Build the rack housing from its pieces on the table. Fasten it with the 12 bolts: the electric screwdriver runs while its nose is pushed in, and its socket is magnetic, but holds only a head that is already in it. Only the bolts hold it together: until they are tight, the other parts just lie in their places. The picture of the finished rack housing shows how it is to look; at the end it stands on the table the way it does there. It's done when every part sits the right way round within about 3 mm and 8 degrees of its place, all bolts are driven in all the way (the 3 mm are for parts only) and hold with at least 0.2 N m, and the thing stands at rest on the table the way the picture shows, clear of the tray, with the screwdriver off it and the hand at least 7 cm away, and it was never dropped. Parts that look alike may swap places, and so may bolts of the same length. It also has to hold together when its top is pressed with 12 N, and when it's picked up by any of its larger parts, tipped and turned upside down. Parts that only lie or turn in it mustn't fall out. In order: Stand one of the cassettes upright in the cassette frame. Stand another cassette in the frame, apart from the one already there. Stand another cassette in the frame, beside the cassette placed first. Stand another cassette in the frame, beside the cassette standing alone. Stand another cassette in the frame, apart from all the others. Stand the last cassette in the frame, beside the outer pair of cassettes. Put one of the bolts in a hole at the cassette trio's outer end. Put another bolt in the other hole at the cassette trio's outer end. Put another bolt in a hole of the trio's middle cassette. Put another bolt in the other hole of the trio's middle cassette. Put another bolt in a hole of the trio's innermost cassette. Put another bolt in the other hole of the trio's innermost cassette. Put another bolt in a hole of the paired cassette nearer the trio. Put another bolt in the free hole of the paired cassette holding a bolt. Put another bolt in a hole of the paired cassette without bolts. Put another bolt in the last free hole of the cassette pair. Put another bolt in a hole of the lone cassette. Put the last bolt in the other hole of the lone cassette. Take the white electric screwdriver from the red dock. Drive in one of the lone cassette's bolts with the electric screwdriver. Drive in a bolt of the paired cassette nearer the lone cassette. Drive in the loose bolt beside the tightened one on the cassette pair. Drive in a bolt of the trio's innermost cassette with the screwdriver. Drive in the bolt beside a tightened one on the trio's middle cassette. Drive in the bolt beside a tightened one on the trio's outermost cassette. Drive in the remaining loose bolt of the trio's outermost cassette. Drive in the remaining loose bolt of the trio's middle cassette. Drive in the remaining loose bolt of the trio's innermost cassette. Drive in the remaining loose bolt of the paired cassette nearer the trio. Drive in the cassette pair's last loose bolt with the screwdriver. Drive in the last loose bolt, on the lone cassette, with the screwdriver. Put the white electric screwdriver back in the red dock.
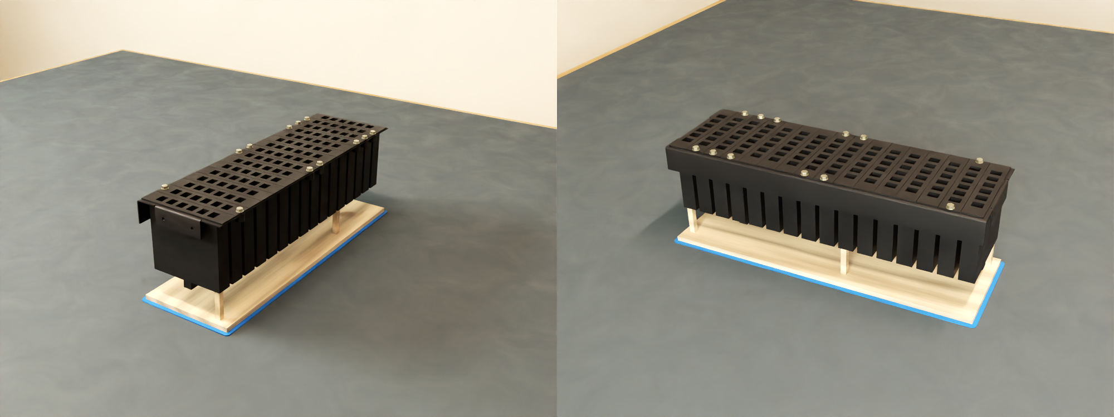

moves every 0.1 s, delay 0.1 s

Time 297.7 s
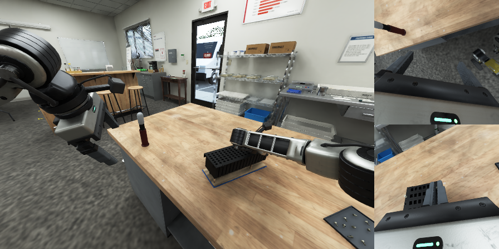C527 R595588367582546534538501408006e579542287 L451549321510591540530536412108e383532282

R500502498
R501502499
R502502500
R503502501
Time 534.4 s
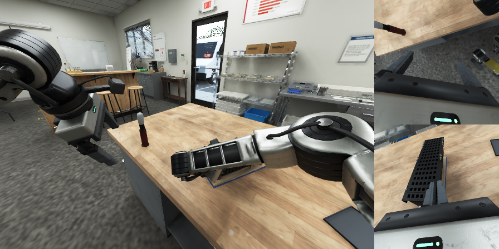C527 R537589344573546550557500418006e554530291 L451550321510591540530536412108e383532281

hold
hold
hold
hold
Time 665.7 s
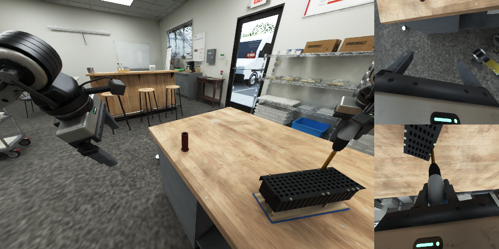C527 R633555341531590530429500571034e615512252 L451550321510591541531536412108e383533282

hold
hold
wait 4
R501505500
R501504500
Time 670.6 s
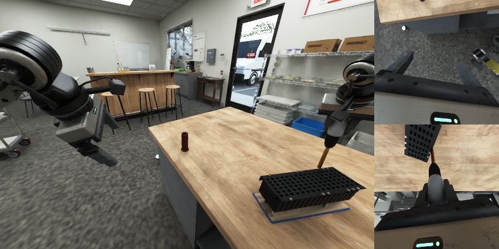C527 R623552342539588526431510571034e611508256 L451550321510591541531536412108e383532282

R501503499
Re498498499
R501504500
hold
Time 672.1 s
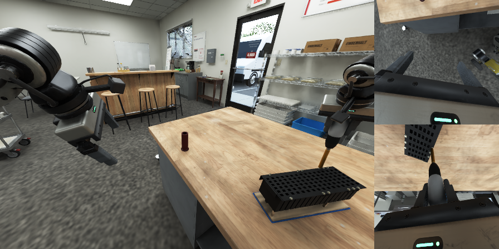C527 R624553342540588526431510571034e611507255 L451549321510591541531536412108e383532282

R507505498501500504500
R508505497501500505500
R508504498501500505500
R507505498501500505500
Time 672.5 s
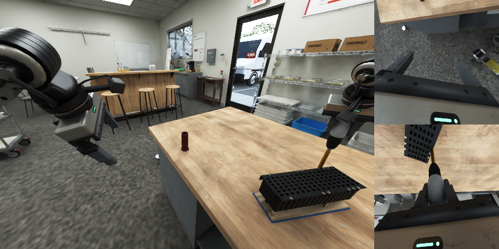C527 R626553341535589528430505571034e612508254 L451549321510591541531536412108e383532282

R505506499501500503500
R503507499500500502500
R501507500
R501508500500500501500
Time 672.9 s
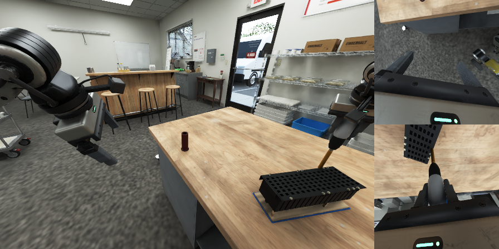C527 R628553340531590529430501571034e614509252 L451549321510591541531536412108e383532282

hold
hold
R500508501
hold
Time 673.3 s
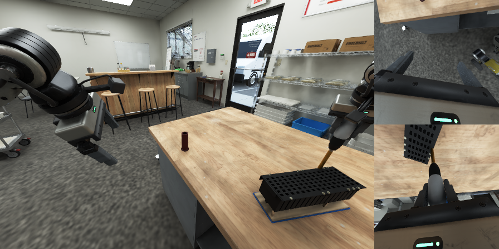C527 R628554340531590530430500571034e614510252 L451549321510591541531536412108e383532282

hold
hold
R501507501
hold
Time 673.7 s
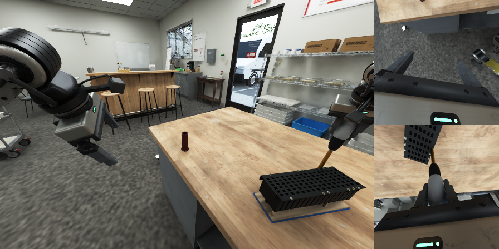C527 R628554340531590529430501571034e614510252 L451549321510591541531536412108e383532282

R501507501
hold
hold
hold
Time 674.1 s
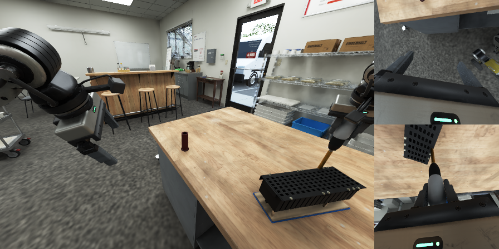C527 R628554340531591529430501571034e614510252 L451549321510591541531536412108e383532282

hold
hold
hold
R500507501
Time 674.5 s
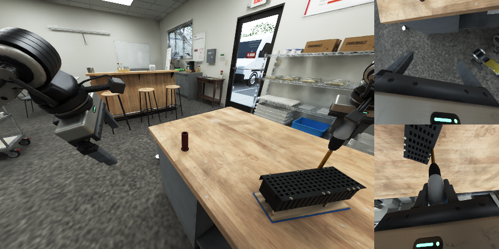C527 R628554340531591529430501571034e614510252 L451549321510591541531536412108e383532282

hold
hold
hold
hold
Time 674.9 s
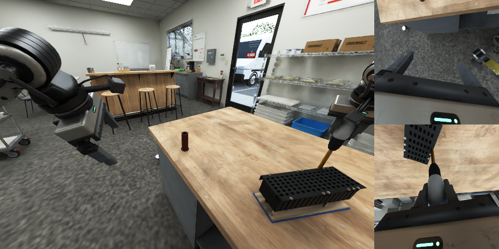C527 R628554340531591529430501571034e614510252 L451549321510591541531536412108e383532282

hold
hold
hold
hold
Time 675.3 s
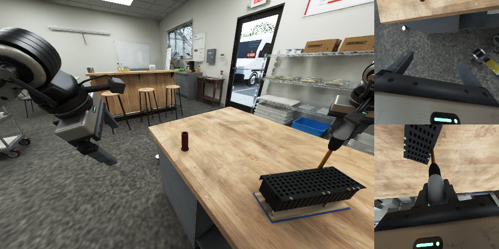C527 R628554340531591529430501571034e614510252 L451549321510591541531536412108e383532282

hold
hold
hold
hold
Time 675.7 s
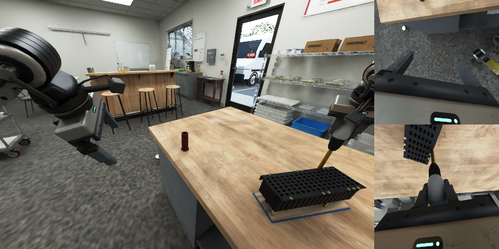C527 R628554340531591529430501571034e614510252 L451549321510591541531536412108e383532282

hold
hold
hold
hold
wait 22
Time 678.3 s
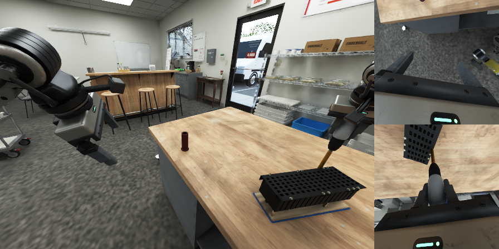C527 R628554340531591529430501571034e614510252 L451549321510591541531536412108e383532282

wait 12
R500505501
R500502501
R500499501
R499496500
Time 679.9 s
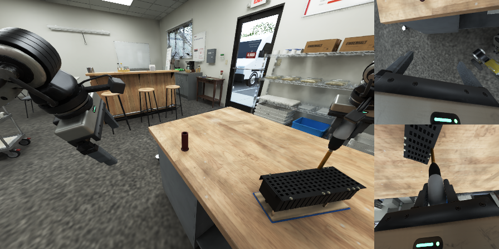C527 R628554340531591529430501571034e614510252 L451549321510591541531536412108e383532282

R498492500
R495487499
R490484499
R486489498
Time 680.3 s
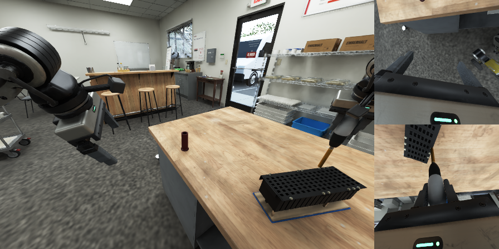C527 R627550340530591529430500571034e613508252 L451549321510591541531536412108e383532282

R481493497
R476495496
R473496496
R474498497
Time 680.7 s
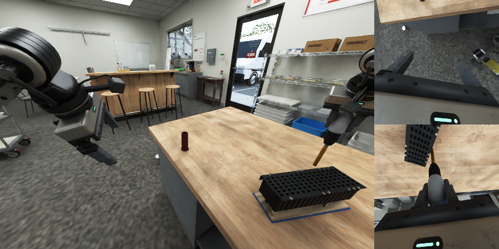C527 R618548339530591529430500571034e613506252 L451549321510591541531536412108e383532282

R479499497
R485500498
R491500498
R495500499
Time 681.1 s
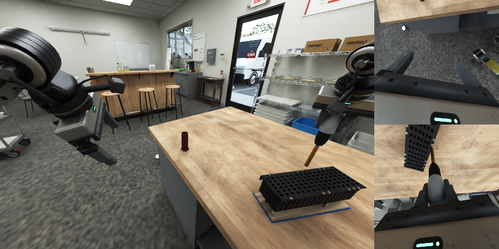C527 R610548338530591529430500571034e612505252 L451549321510591541531536412108e383532282

hold
hold
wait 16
R499502500
R499504500
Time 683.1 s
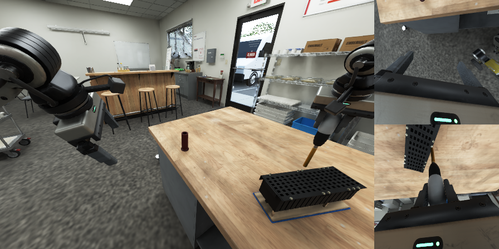C527 R609548338530591529430500571034e611505252 L451549321510591541531536412108e383532282

R500505500
R500505500
R499504500
R499504500e499498500
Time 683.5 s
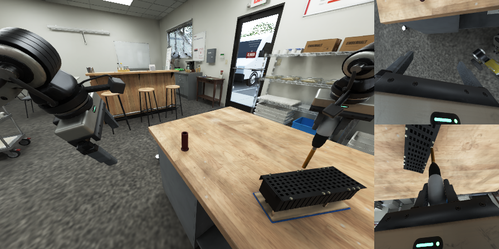C527 R609550338530591529430500571034e612505252 L451549321510591541531536412108e383532282

R500503500
R499502500
R500503499
R500503499
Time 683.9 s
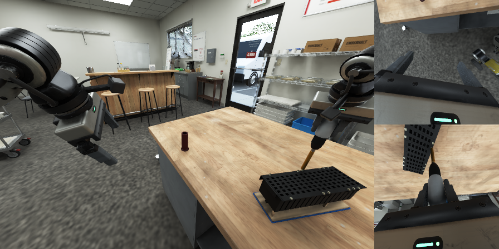C527 R609552338530591529430500571034e612505252 L451549321510591541531536412108e383532282

R500503499
hold
R501504500
R501504500
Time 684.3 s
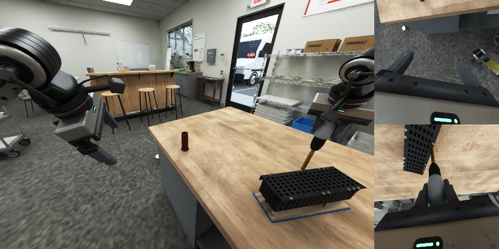C527 R609552338531591530430500571034e612505252 L451549321510591541531536412108e383532282

hold
R500504500
hold
R500505500
hold
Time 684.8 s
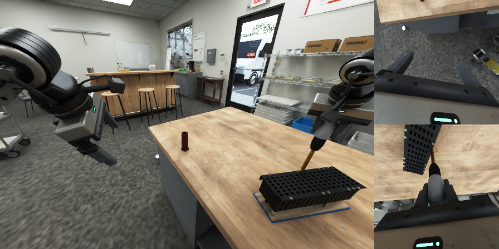C527 R609552338530591530430500571034e612506252 L451549321510591541531536412108e383532282

hold
hold
hold
R500505500
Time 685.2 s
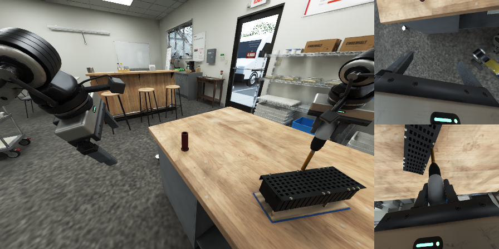C527 R609553338531590529430501571034e612506252 L451549321510591541531536412108e383532282

hold
R500505500
hold
R500505500
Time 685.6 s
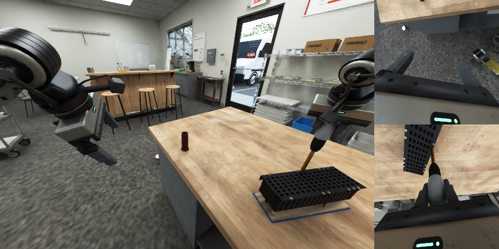C527 R609553338531590529430501571034e612506252 L451549321510591541531536412108e383532282

hold
R500506500
R500507500
hold
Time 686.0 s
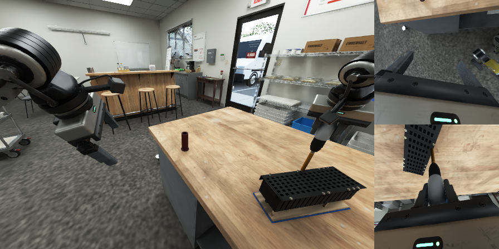C527 R609553338531590530430501571034e612506252 L451549321510591541531536412108e383532282

R501507500
R501508501
hold
hold
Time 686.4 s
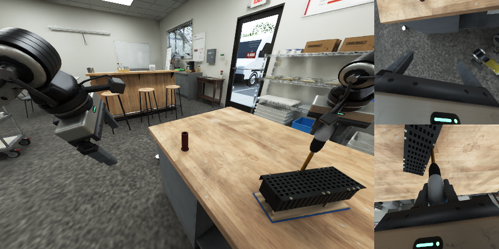C527 R609554338530591530430500571034e613506252 L451549321510591541531536412108e383532282

hold
hold
R500507501
hold
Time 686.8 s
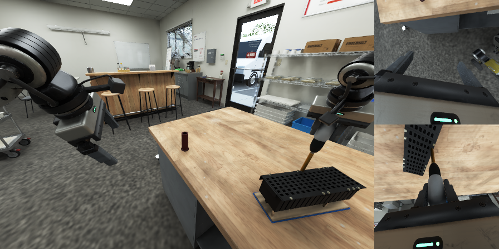C527 R609554338531591529430501571034e613506252 L451549321510591541531536412108e383532282

hold
R501507501
hold
hold
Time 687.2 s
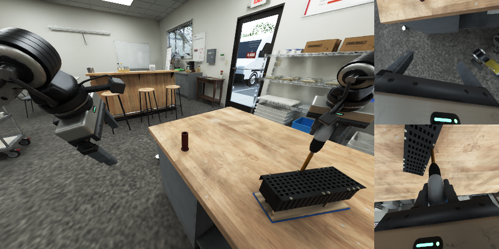C527 R609554338531591529430501571034e613506252 L451549321510591541531536412108e383532282

hold
R500507500
hold
hold
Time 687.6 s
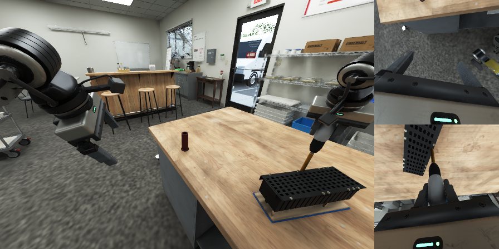C527 R609554338531590529430501571034e613506252 L451549321510591541531536412108e383532282

hold
R501507500
hold
hold
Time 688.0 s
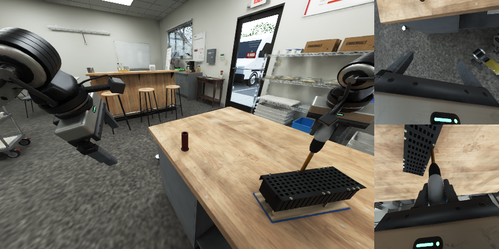C527 R609554338531590530430500571034e613506252 L451549321510591541531536412108e383532282

R500508501
hold
hold
hold
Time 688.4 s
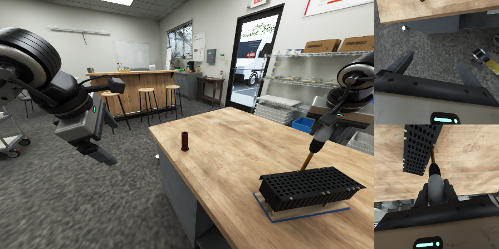C527 R609554338531590530430501571034e613506252 L451549321510591541531536412108e383532282

R501508500
hold
hold
hold
hold
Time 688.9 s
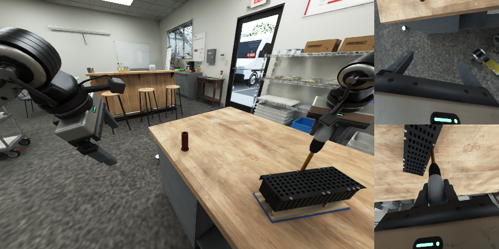C527 R609554338531590530430500571034e613506252 L451549321510591541531536412108e383532282

hold
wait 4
R500506500
R500503500
R500499500
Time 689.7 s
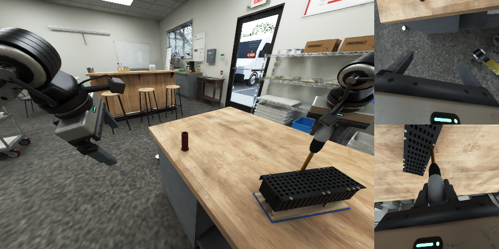C527 R609554338531590530430501571034e613506252 L451549321510591541531536412108e383532282

R501495500499500502500
R503491501499500503500
R505487500500500506500
R507486499500500508500
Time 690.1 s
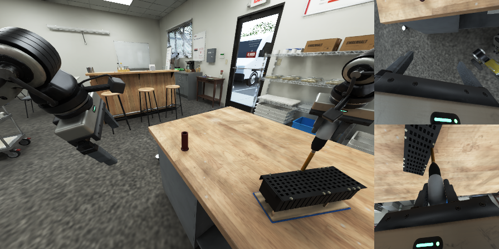C527 R610552338528592529430499571034e612506252 L451549321510591541531536412108e383532282

R509492499500500510500
R509497499500500510500
R506498499501500508500
R503500499500500506500
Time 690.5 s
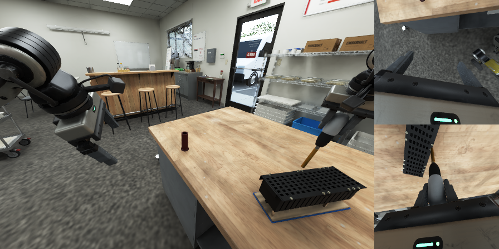C527 R614549337515595529431489571034e614508250 L451549321510591541531536412108e383532282

hold
R501500500500500501500
hold
hold
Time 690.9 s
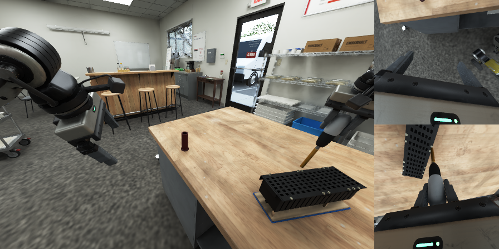C527 R614549337511595529431486571034e615509250 L451549321510591541531536412108e383532282

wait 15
R499501500
R498503500499500500500
R497505500
R497505500
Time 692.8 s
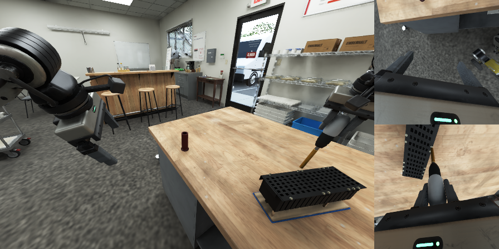C527 R614550337511595528431486571034e615509250 L451549321510591541531536412108e383532282

R498504500
R499504500
R500504500
R500503499
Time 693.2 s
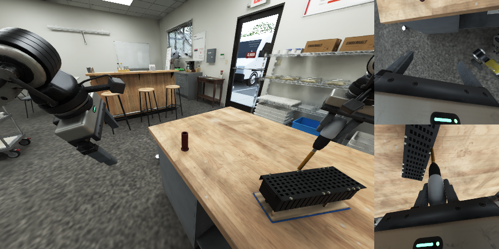C527 R613552337511595528431487571034e615510251 L451549321510591541531536412108e383532282

R499502499
R498502499
R498503500
R499504500
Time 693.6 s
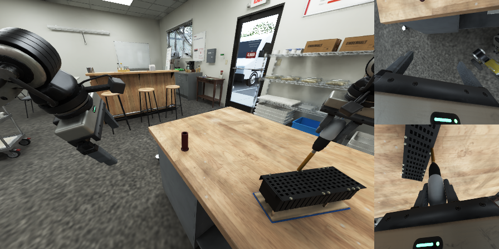C527 R613553337511595529431487571034e615510250 L451549321510591541531536412108e383532282

R499504500
R499504500
hold
R499504500
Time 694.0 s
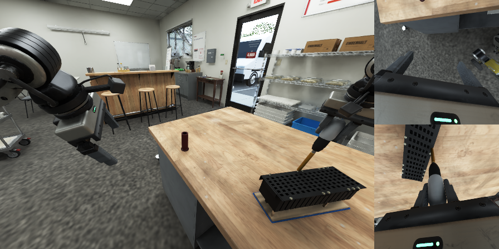C527 R613554337511595529431487571034e615510250 L451549321510591541531536412108e383532282

R499505500
R498505500
hold
hold
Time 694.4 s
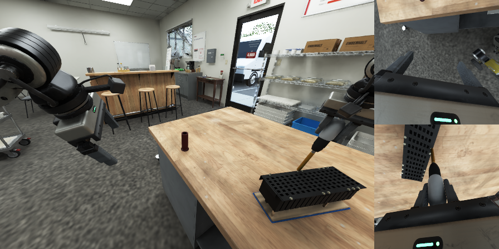C527 R613554337512595529431486571034e616510250 L451549321510591541531536412108e383532282

R498505500
hold
R497503500499500500500
R495503499500500498500
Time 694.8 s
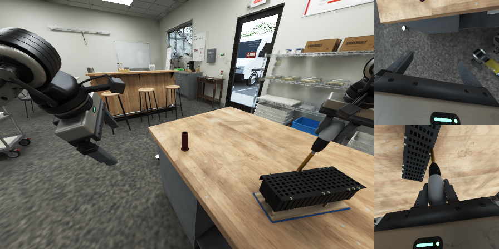C527 R612554337512595529431487571034e615510250 L451549321510591541531536412108e383532282

R492503499500499496500
R489503499500500494500e496492502
R487503500499500492500
R486503500499500491500
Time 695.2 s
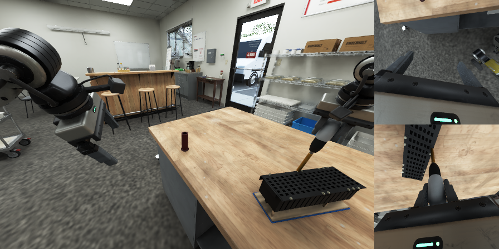C527 R609554337520594529430492571034e615509250 L451549321510591541531536412108e383533282

R488505499500500492500
R492506499500501495500
R495507500499500497500
R498508500499500499500
